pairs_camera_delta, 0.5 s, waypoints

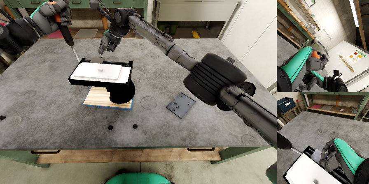R -182 -180 546, -56 72 41, -18 -59 79, 0, tips 17 41 106, 20 51 108, 7 44 65, -10 42 57, -21 41 52. L -213 -286 392, 96 -27 12, 29 79 -54, 0, tips 36 -64 103, 20 -36 70, 6 -35 70, -9 -32 64, -22 -32 60. Base. Camera 531, 0 -64 -77

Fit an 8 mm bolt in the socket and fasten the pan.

R: position x=+0 y=+0 z=+0 thumb thumb_x=+1 thumb_y=+4 thumb_z=-2 index index_x=+0 index_y=-3 index_z=-2 middle middle_x=+0 middle_y=+0 middle_z=+0 ring ring_x=+0 ring_y=+0 ring_z=+0 little little_x=+0 little_y=+0 little_z=+0 | L: position x=+0 y=+5 z=+1 rotation rx=-0.1 ry=-0.3 rz=+0.2 thumb thumb_x=-1 thumb_y=-1 thumb_z=+0 index index_x=+1 index_y=-10 index_z=-14 middle middle_x=+0 middle_y=-7 middle_z=-13 ring ring_x=-1 ring_y=-12 ring_z=-11 little little_x=+0 little_y=-8 little_z=-9 | base forward=+0 left=+0 turn_left=+0.0
